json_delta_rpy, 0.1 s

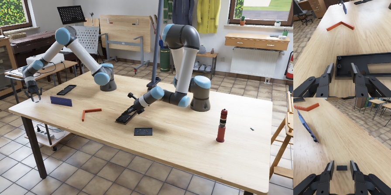R 528 -788 33, 37 67 -64, 88 -48 0, 40. L 475 36 74, 13 -77 -63, -99 -3 -17, 42. Camera 1565 768 819, -79 -42 -44, -46 89 -2

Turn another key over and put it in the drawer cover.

{"right": {"position": {"x": 0.4, "y": 0.2, "z": -1.9}}}
